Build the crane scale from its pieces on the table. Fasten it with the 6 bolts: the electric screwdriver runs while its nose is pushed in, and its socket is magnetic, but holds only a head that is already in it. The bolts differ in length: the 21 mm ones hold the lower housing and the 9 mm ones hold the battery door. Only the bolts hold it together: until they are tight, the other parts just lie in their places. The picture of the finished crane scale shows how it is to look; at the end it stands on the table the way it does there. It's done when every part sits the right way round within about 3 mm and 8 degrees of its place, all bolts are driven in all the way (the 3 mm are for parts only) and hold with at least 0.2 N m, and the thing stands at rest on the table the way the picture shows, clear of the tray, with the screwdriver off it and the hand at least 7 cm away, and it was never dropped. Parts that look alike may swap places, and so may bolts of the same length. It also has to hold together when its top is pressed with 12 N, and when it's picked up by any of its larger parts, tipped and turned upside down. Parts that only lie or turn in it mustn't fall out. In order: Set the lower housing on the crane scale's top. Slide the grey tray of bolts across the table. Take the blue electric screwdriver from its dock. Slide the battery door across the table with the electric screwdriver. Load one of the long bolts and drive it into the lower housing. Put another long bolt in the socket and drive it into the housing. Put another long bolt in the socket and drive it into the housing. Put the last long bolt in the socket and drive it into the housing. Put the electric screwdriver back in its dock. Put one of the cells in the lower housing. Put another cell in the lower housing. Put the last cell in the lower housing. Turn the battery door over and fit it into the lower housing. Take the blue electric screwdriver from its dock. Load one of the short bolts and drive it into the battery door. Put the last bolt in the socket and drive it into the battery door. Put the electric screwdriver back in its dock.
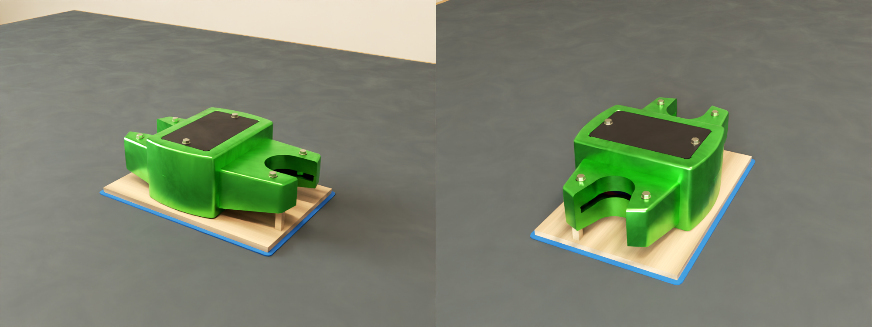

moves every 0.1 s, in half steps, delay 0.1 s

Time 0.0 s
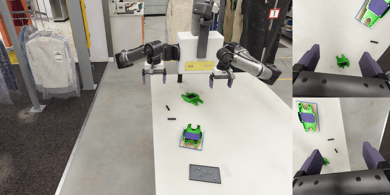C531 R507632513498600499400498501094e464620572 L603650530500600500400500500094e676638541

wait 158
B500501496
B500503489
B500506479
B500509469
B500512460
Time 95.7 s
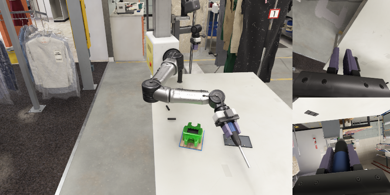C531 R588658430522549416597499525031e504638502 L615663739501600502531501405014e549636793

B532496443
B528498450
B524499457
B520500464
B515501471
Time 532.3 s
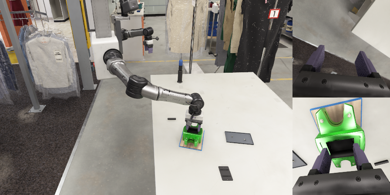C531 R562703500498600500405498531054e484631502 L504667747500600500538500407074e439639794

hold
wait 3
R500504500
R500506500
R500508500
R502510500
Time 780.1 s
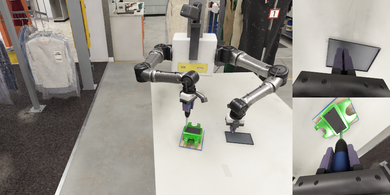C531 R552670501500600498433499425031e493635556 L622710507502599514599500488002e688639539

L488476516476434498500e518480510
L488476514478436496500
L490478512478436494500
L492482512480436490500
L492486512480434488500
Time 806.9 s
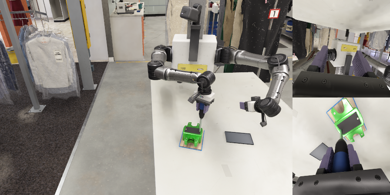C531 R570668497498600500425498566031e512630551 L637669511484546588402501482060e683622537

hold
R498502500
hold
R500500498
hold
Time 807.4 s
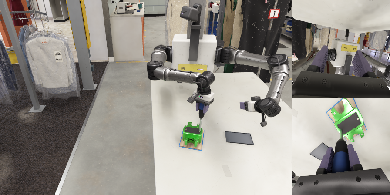C531 R570668497499600501425499566031e511630551 L637669511484546588402501482060e683622537

R502500500
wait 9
R500504500
R500506500
R500506502
R500506502
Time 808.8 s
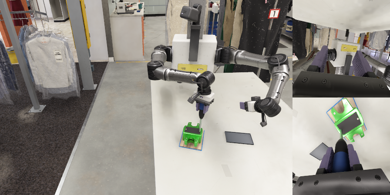C531 R570668496499600501425498566031e512630551 L637669511484546588402501482060e683622537

R500508502
hold
hold
R500506502
hold
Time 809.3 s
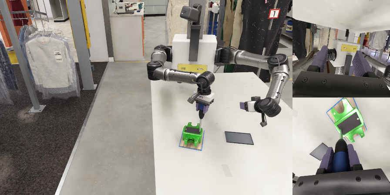C531 R570669497499600500425499566031e511630551 L637669511484546588402501482060e683622537

hold
Re502536498
hold
R500510502
hold
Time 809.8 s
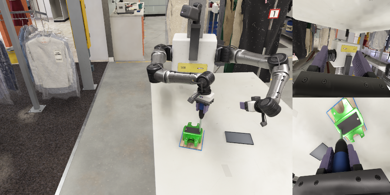C531 R570669497499600500425499566031e512634551 L637669511484546588402501482060e683621537

hold
R500506502
hold
R500508502
hold
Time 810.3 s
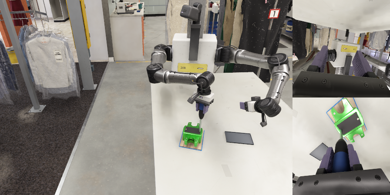C531 R570669497499600500425499566031e511635551 L637669511484546588402501482060e683622537

hold
hold
R500508502
hold
hold
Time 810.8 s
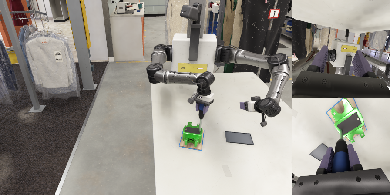C531 R570669497499600500425499566031e511635551 L637669511484546588402501482060e683622537

R500508502
hold
hold
R500508502
hold
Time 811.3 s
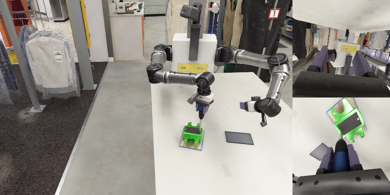C531 R570669497499600500425499566031e511635551 L637669511484546588402501482060e683622537

hold
R500508502
hold
hold
R500508502
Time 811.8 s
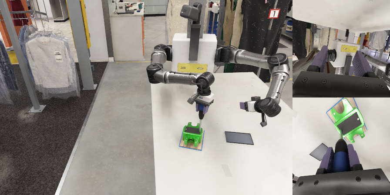C531 R570670497499600500425499566031e511635551 L637669511484546588402501482060e683622537

hold
hold
hold
R500508502
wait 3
R500510502
hold
R500508502
hold
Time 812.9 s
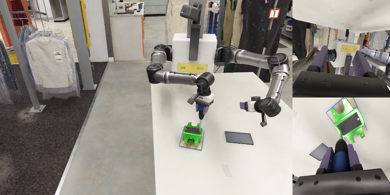C531 R570670497499600500425499566031e511635551 L637669511484546588402501482060e683622537

hold
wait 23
R500502502
R500494502
R500488502
R500480502
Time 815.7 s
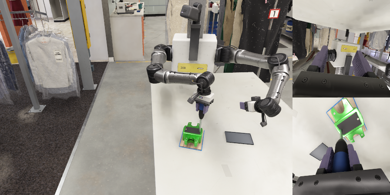C531 R570669497499600500425499566031e511635551 L637669511484546588402501482060e683622537

R500462500
R500452498
R500452498
R500458500
R498474502
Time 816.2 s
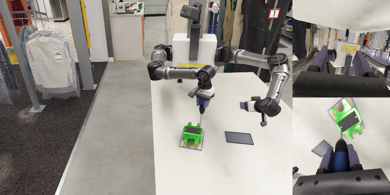C531 R570659497499600501425499566031e513630551 L637669511484546588402501482060e683621537

hold
hold
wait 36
B500499503
B500496509
B501494516
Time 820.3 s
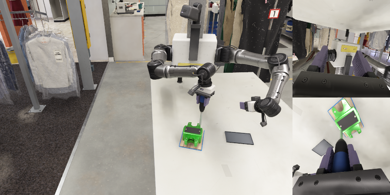C531 R570657497499600501425499566031e513629551 L637669511484546588402501481060e683622538

R500498500 B502491521
B502488527
B502485533
B503483539
B503480544
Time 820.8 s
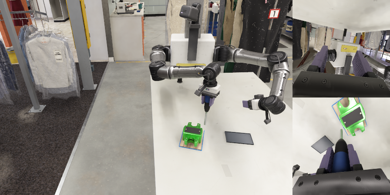C531 R577657496499600501420499560031e516628545 L643669516477546586404501473060e687622546

B502476549
B501472555
B500469559
B499466564
B497462568
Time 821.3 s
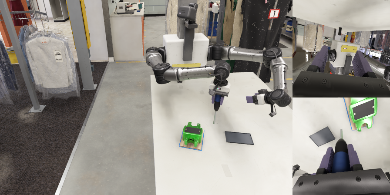C531 R591657499499600501410499544031e522628535 L652669530461546580410501456060e689622568

B495459572
B492456575
B489453578
B486451581
B482449583
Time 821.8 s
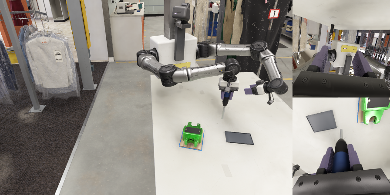C531 R606657510499600500402499519031e529628527 L656669557441546567425501434060e682622603

B478448585
B474448587
B470449588
B467450588
B463452588
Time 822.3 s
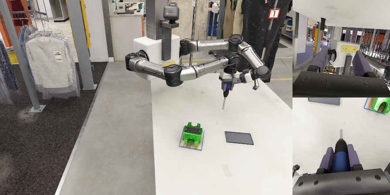C531 R614657536499600500401498487031e536628529 L647669595424546545449501414060e658622648

B460455588
B458458588
B457462587
B456466585
B455470583
